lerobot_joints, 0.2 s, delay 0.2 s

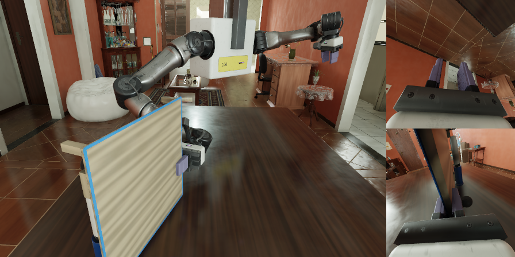R joints 16 67 -46 101 -30 -89 -68, 469 -608 118, 50 -87 2, -87 -50 -1, 10. L joints 111 65 -94 127 95 -107 134, 403 330 338, 7 25 -97, -96 29 0, 34. Torso joints 302. Base. Camera 934 -908 466, -73 56 -39, 61 79 1
{"right_j1.pos": 16.2, "right_j2.pos": 67.5, "right_j3.pos": -45.9, "right_j4.pos": 100.8, "right_j5.pos": -29.7, "right_j6.pos": -89.2, "right_j7.pos": -68.2, "right_grip.pos": 10, "left_j1.pos": 110.5, "left_j2.pos": 65.2, "left_j3.pos": -94.5, "left_j4.pos": 127.4, "left_j5.pos": 94.6, "left_j6.pos": -107.1, "left_j7.pos": 133.9, "left_grip.pos": 36, "t1.pos": 301.6, "forward.pos": 0.0, "left.pos": 0.0, "turn_left.pos": 0.0}

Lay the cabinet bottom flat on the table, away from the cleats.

{"right_j1.pos": 15.4, "right_j2.pos": 67.1, "right_j3.pos": -46.0, "right_j4.pos": 104.3, "right_j5.pos": -29.3, "right_j6.pos": -93.3, "right_j7.pos": -69.5, "right_grip.pos": 0, "left_j1.pos": 110.6, "left_j2.pos": 65.7, "left_j3.pos": -94.5, "left_j4.pos": 127.6, "left_j5.pos": 94.5, "left_j6.pos": -107.3, "left_j7.pos": 133.6, "left_grip.pos": 36, "t1.pos": 302.0, "forward.pos": 0.0, "left.pos": 0.0, "turn_left.pos": 0.0}
